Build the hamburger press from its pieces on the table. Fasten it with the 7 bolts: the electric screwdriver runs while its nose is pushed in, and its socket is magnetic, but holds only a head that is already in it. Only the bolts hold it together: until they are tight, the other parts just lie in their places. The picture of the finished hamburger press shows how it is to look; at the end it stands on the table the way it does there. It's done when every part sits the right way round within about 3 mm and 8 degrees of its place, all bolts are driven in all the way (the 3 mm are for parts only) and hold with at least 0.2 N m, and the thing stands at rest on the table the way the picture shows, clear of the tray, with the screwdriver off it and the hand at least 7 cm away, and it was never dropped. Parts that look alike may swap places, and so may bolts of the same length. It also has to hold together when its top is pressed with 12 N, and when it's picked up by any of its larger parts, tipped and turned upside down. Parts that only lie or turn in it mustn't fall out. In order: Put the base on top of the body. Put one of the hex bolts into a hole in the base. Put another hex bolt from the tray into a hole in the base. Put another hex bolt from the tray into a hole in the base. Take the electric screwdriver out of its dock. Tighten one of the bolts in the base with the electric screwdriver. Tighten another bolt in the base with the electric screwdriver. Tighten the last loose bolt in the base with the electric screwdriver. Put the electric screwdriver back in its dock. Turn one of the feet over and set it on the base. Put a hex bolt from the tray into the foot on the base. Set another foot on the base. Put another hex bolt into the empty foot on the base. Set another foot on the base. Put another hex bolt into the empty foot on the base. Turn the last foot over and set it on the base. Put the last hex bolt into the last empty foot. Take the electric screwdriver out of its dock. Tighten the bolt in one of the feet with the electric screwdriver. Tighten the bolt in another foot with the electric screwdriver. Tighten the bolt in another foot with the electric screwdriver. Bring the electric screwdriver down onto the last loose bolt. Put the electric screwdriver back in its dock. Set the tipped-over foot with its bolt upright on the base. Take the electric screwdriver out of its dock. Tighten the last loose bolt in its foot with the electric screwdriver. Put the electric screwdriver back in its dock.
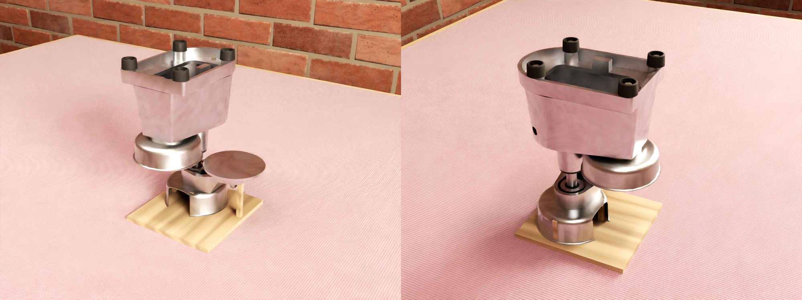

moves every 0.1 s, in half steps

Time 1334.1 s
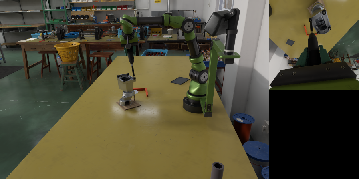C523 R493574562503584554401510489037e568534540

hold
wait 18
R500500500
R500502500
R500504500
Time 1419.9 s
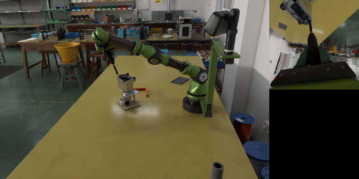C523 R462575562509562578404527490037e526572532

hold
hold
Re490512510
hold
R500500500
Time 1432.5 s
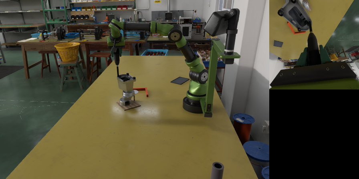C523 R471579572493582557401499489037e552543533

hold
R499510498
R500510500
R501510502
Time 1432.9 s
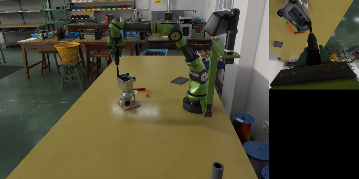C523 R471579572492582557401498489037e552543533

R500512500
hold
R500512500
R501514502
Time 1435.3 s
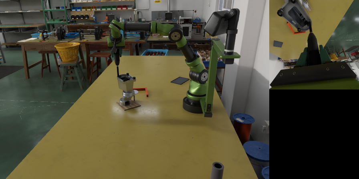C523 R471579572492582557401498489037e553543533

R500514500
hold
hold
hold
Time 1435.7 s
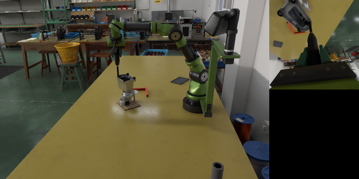C523 R471579572492582557401498489037e553543532

hold
hold
hold
R502512499
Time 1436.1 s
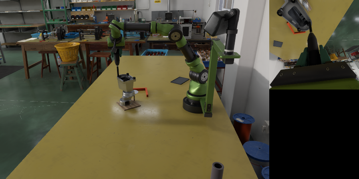C523 R471579572492582557401498489037e552543532

R500512500
hold
hold
hold
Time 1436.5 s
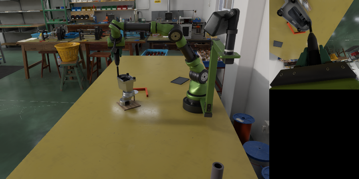C523 R471579572492582557401498489037e552543533

hold
hold
Re499498508
hold
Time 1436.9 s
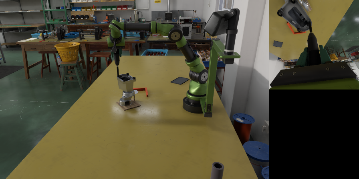C523 R471579572492582557401498489037e553542533

hold
hold
hold
hold
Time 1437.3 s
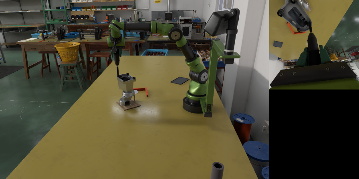C523 R471579572492582557401498489037e553542534

hold
hold
R500514500
R501514502
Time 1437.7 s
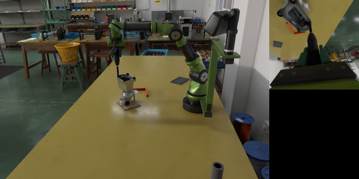C523 R471579572492582557401498489037e553542534

hold
hold
hold
hold
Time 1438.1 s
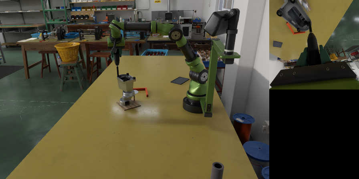C523 R471579573492582557401497489037e553542534

hold
hold
hold
hold
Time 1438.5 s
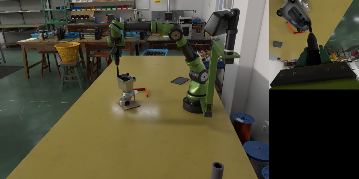C523 R471579573492582557401497489037e553542534

hold
hold
hold
R502516499
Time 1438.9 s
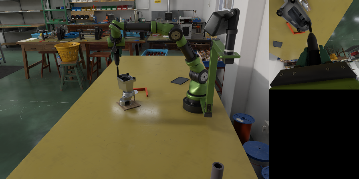C523 R471579573492582557401498489037e553542534

hold
hold
R502514499
R500514497
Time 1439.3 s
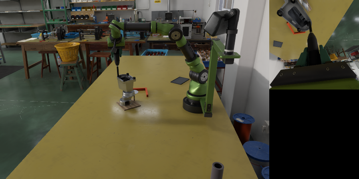C523 R471579572492582557401498489037e553542534

hold
hold
hold
hold
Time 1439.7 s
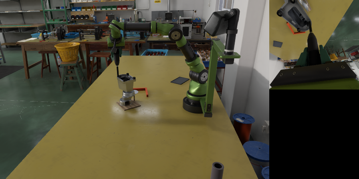C523 R471579573492581558401498489037e553542534

hold
hold
hold
hold
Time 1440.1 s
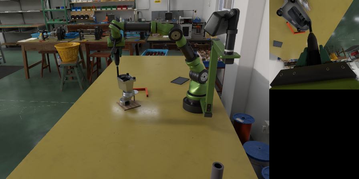C523 R471579572492581557401498489037e553542534

hold
hold
hold
hold
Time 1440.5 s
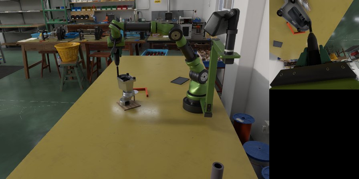C523 R471579572492581557401498489037e553542534

R502512499
hold
hold
hold
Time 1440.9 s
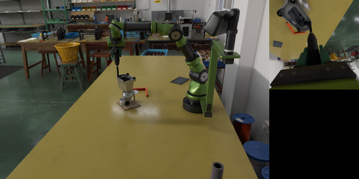C523 R471579572492581557401498489037e553542534

hold
R502514499
hold
hold
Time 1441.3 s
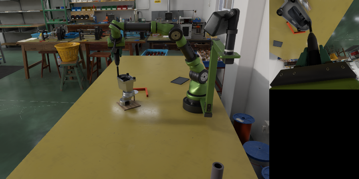C523 R471579572492581557401498489037e553542534

R500514500
hold
hold
hold
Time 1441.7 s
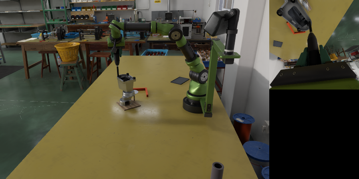C523 R471579572492581557401498489037e553542534

hold
hold
hold
hold
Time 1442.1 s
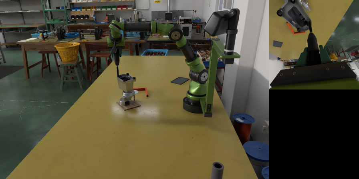C523 R471579573492581558401498489037e553542534

hold
hold
hold
R500512500
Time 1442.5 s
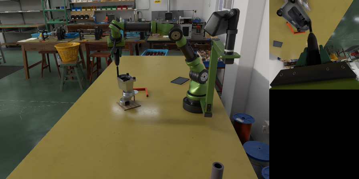C523 R471579573492581558401498489037e553542534

hold
hold
R502514499
hold
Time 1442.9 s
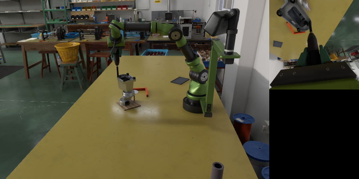C523 R471579573492581558401498489037e553542534

hold
hold
hold
hold
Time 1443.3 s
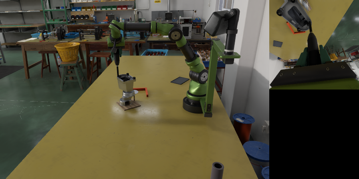C523 R471579573492581558401498489037e553542534

hold
hold
hold
hold
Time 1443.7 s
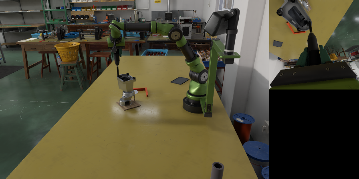C523 R471579573492581557401498489037e553542534

hold
hold
hold
R500512497
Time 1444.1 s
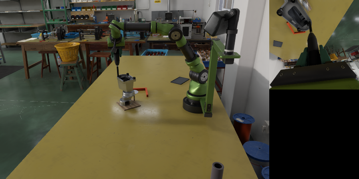C523 R471579573492581558401498489037e553542534

R502512499
hold
hold
hold
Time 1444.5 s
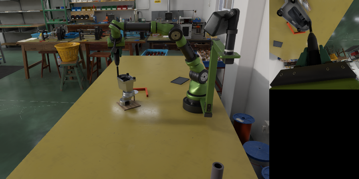C523 R471579573492581558401498489037e553542534

hold
R500514500
hold
hold
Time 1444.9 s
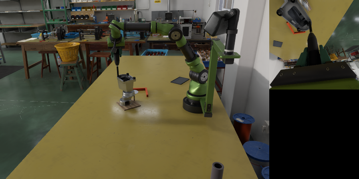C523 R471579573492581558401498489037e553542534

hold
hold
hold
hold
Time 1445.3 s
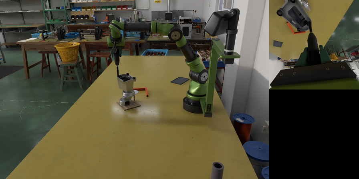C523 R471579573492581558401498489037e553542534

hold
hold
hold
R502514499
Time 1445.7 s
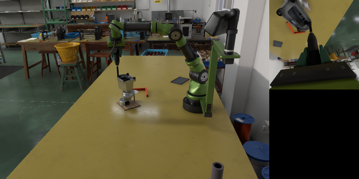C523 R471579573492581558401498489037e553542534

hold
R500512497497498497500
R499508498499496498500
R500504500500494497500
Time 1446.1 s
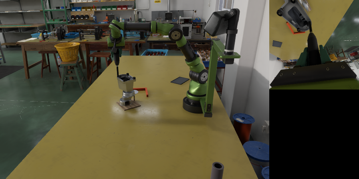C523 R471579573491582557401498487037e553542534

R502500499499494498500
R500498500499494498500
R500496500
R500492500
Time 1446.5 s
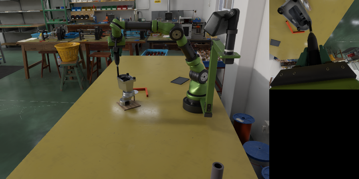C523 R471578572490582556401499483037e554541534

R500486500
R500482500
R500478500
R501474502
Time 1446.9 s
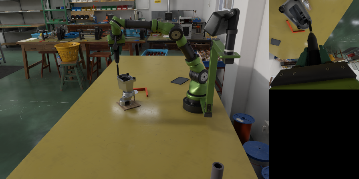C523 R471575572490582556401499483037e553542534

R500472500
R500474500
R500476500
R500478500
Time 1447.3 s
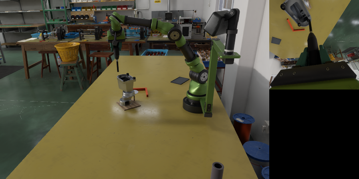C523 R471569572490582556401499483037e552542535

R500484500
R500490500
hold
hold
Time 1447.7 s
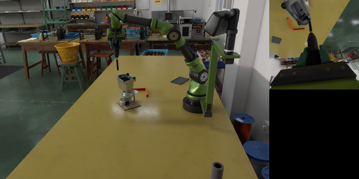C523 R471567572490582556401499483037e551543535

hold
hold
R500498500
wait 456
R500496500
R500492500
R502488496500498500500
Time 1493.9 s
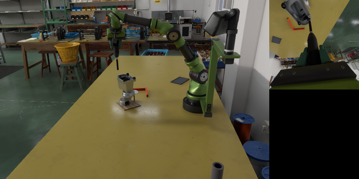C523 R471566572490582556401499483037e551543535

R505484491500494497500
R511484478501486494500
R516488466499480493500
R524494450498472488500
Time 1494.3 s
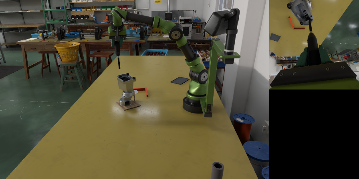C523 R473564568487582555404502474037e554541534

R532500438499462486500
R539508425499456483500
R546516417498452481500
R546518411496448480500
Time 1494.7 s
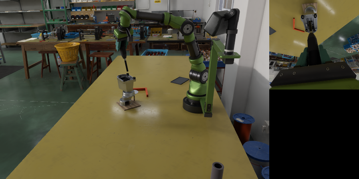C523 R481566552480585549418513444037e568535534

R546518411498446481500
R548518410498446481500
R547520408498448481500
R545520407499448483500
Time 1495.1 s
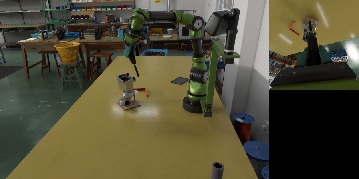C523 R492570532474589538450522416037e578531538

R547520408497446484500
R549520409496446485500
R551518407496448485500
R550516406497448487500
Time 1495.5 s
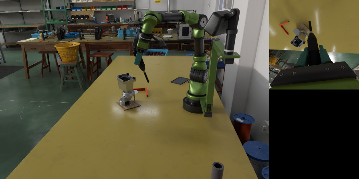C523 R503575511471592525491523403037e583530540

R545516407497446487500
R549516409497448487500e497500500
R551518410496448488500
R553520406494444489500
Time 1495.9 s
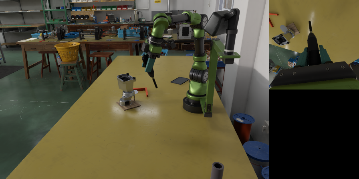C523 R513579491473595511532520407037e584530540

R550518406494446489500
R547516408494448489500
R548516410492448491500
R552516409491448492500
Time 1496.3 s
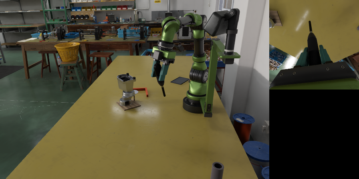C523 R524583470478598496568512428037e582531536

R554516408489450493500
R554516408489450493500e474510477
R554516408489450493500
R552516409487452493500
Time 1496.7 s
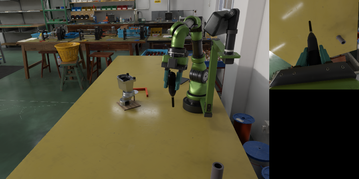C523 R535586452486598484589505455037e577533530

R554514408487450493500
R549514409486450496500e463522461
R548516410483452495500
R546516411482454494500
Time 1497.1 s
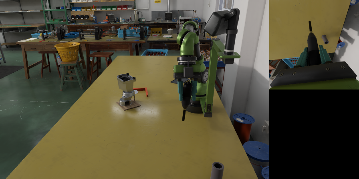C523 R548591429502595469600497496037e570538522

R549514409483454495500
R551514407482456497500e456548443
R552516409481456495500
R547514415479458494500e465560441
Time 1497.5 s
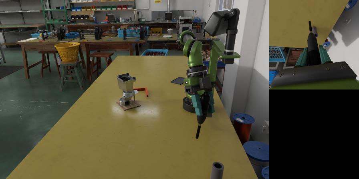C523 R559594409518590460595495531037e561548509

R548514423481462495500
R540512435483470495500e484558449
R534508447486476496500
R520506461490484498500e497542464
